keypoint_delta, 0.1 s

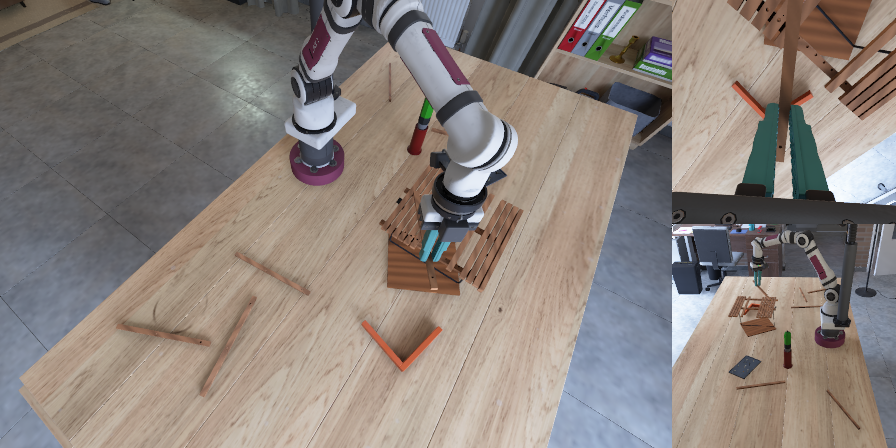R 172 487 217, 2 99 -13, 100 -2 -2, 10. Camera 725, 0 87 50, 100 0 0

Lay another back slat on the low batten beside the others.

R526514539500501520488501504
